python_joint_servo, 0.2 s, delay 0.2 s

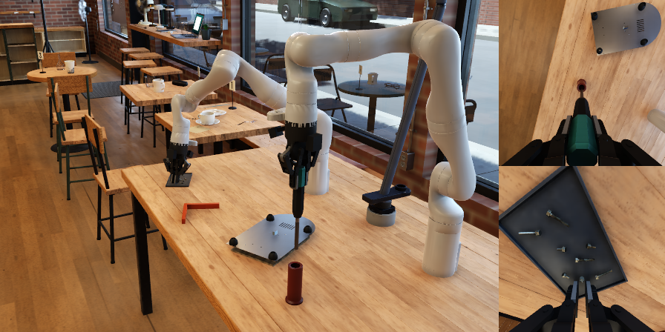R joints -18 57 42 84 -61 61 -64, 547 -646 791, 23 15 -96, -56 83 0, 9. L joints -8 23 -25 71 9 88 58, 523 272 1116, 0 0 -100, -96 -30 0, 27. Camera 1146 1254 1576, -42 -84 -35, -90 44 0
right.servo_j([-0.322, 0.999, 0.736, 1.472, -1.059, 1.068, -1.119])
right.gripper.move(0.009)
left.servo_j([-0.145, 0.404, -0.429, 1.233, 0.164, 1.539, 1.012])
left.gripper.move(0.027)

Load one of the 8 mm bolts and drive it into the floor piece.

right.servo_j([-0.323, 1.003, 0.733, 1.473, -1.063, 1.064, -1.115])
right.gripper.move(0.010)
left.servo_j([-0.138, 0.407, -0.427, 1.203, 0.165, 1.568, 1.009])
left.gripper.move(0.017)
